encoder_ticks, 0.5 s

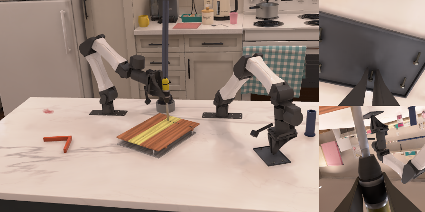R joints 65 -23 148 -25 91 1, 227 49 931, 44 88 -17, -90 45 2, 32. L joints -34 43 68 68 95 81, 444 529 776, -4 8 -100, -90 -44 0, 11. Camera 2036 417 1634, -90 -20 -38, -19 98 -6
2786,1792,3728,1762,3084,2061,32,1656,2539,2827,2818,3131,2974,11

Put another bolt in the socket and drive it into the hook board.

2786,1793,3726,1764,3084,2060,27,1656,2539,2827,2818,3131,2974,11
